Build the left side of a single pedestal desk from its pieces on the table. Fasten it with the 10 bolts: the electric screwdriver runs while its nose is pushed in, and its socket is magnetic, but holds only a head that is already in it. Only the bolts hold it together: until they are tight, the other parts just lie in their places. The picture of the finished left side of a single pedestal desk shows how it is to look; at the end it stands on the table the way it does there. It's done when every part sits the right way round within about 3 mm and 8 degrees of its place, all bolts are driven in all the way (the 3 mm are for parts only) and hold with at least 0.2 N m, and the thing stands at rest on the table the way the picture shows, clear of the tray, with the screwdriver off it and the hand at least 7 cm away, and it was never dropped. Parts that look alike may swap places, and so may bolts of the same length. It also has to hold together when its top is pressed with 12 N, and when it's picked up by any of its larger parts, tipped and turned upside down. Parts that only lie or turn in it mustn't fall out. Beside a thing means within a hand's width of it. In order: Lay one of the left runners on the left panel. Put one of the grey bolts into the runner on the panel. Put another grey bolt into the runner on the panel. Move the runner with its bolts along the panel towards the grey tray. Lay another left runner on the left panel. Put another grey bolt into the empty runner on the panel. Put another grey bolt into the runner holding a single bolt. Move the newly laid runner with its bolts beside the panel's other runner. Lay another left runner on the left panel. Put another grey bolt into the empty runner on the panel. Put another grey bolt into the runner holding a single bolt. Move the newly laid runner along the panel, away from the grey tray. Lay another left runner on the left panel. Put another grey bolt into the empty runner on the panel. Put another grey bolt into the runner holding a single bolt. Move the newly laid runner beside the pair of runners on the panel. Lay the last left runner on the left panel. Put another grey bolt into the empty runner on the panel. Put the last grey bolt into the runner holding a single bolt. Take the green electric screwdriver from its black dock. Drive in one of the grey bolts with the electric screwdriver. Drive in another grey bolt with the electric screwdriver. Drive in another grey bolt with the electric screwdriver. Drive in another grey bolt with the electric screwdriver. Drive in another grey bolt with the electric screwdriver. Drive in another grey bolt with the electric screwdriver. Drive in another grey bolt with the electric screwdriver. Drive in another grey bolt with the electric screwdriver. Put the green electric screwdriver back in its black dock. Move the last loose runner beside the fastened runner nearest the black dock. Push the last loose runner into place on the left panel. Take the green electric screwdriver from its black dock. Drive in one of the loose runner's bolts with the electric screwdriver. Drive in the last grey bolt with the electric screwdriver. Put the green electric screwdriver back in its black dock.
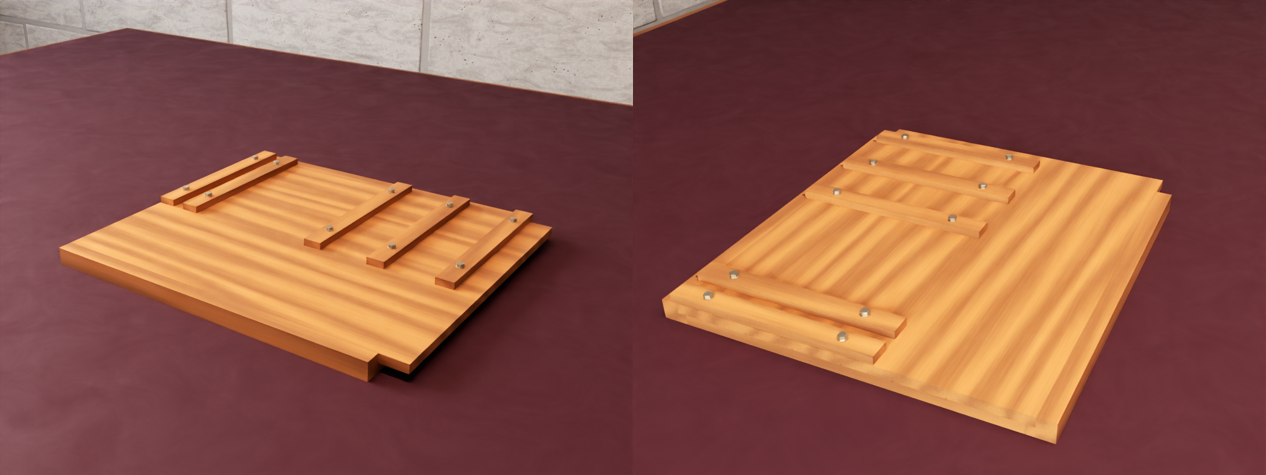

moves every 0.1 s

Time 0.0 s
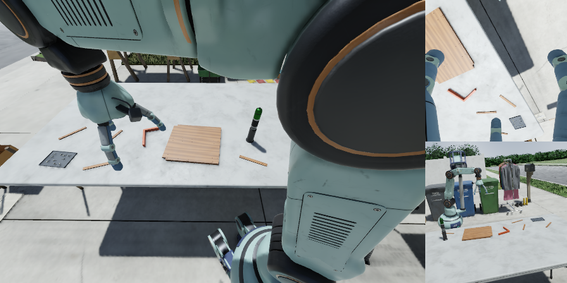C551 R443572308500600501413501451142t500418647i571541647m429541647e523513271 E471550

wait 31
B500500499
B500500492
B500500480
B500500465
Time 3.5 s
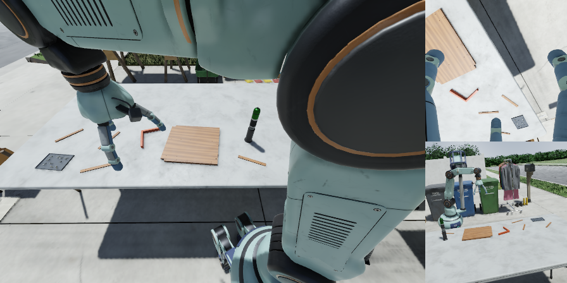C551 R443572308500600501413501451142t500418647i571541647m429541647e523513271 E471550

B500500452
B500500441
B500500434
B500500429
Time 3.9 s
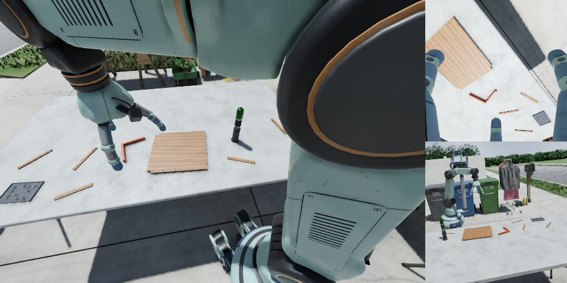C551 R443572308500600501413501451142t500418647i571541647m429541647e523513271 E471550

B500500429
B500500432
B500500437
B500500443
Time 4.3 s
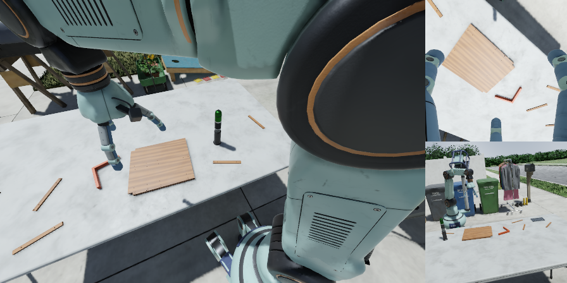C551 R443572308500600500413501451142t500418647i571541647m429541647e523513271 E471550

B500500454
B500500467
B500500482
hold
